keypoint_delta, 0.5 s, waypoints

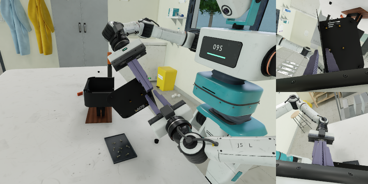R 47 202 492, 55 58 -61, -82 51 -26, 1. L 71 265 555, -34 -9 94, -83 50 -26, 24. Base. Camera 1257, 3 41 91, 100 -6 0

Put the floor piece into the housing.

R499489509495503499503498502 L513505468498499500498500500
